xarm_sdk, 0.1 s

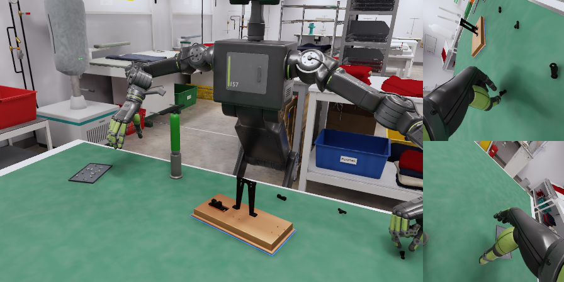R 411 -308 137, 0 0 -100, 100 0 0, 96, tips 15 -12 123, 21 106 124, 4 106 125, -13 107 122, -28 104 102. L 439 575 34, 31 5 -95, -15 99 0, 6, tips 15 -32 125, 16 -61 125, 6 -44 74, -10 -40 66, -21 -39 60. Base. Camera 1268 457 562, -83 -43 -36, -46 89 1
right.set_servo_cartesian([410.6, -308.2, 136.8, 179.8, -0.1, 90.1])
right.set_gripper_position(850)
right.move_thumb(15.0, -12.0, 123.1)
right.move_index(21.1, 105.7, 124.2)
right.move_middle(4.0, 106.2, 125.3)
right.move_ring(-12.5, 106.7, 121.6)
right.move_little(-28.2, 104.4, 102.2)
left.set_servo_cartesian([439.1, 575.4, 33.8, -179.9, 18.2, -171.1])
left.set_gripper_position(50)
left.move_thumb(15.1, -31.7, 124.6)
left.move_index(15.8, -60.9, 124.9)
left.move_middle(6.1, -43.8, 74.4)
left.move_ring(-10.1, -40.3, 66.3)
left.move_little(-21.2, -39.1, 60.1)
base.move(0.0, 0.0, 0.0)

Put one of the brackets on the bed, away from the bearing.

right.set_servo_cartesian([410.7, -308.3, 137.0, 179.8, -0.2, 90.1])
right.move_ring(-12.6, 106.7, 121.6)
left.set_servo_cartesian([437.9, 575.0, 29.0, -179.8, 18.3, -171.1])
left.move_thumb(15.2, -31.9, 124.6)
left.move_index(15.5, -61.6, 124.8)
left.move_middle(6.8, -43.7, 74.4)
left.move_ring(-10.1, -40.4, 66.6)
left.move_little(-21.2, -39.1, 60.4)
